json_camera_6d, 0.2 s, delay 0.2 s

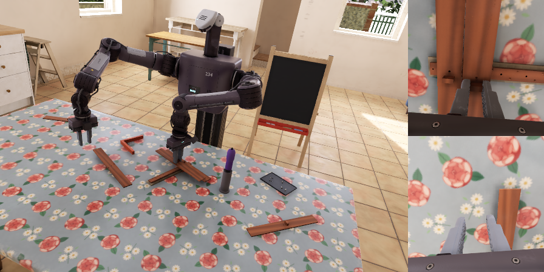R -541 26 1280, -12 88 46, 69 -26 67, 30. L -124 111 1319, -11 88 46, -69 26 -67, 17. Base. Camera 781, 12 -88 -46
{"right": {"position": [-0.541, 0.026, 1.280], "rotation": [-0.714, -0.399, 0.575, 0.690, -0.262, 0.675], "gripper": 0.030}, "left": {"position": [-0.124, 0.111, 1.319], "rotation": [0.713, 0.396, -0.579, -0.692, 0.264, -0.671], "gripper": 0.017}, "base": [0.000, 0.000, 0.000]}

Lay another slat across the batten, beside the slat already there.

{"right": {"position": [-0.541, 0.025, 1.280], "rotation": [-0.714, -0.401, 0.574, 0.690, -0.262, 0.675], "gripper": 0.030}, "left": {"position": [-0.125, 0.116, 1.325], "rotation": [0.713, 0.398, -0.577, -0.692, 0.265, -0.672], "gripper": 0.000}, "base": [0.000, 0.000, 0.000]}
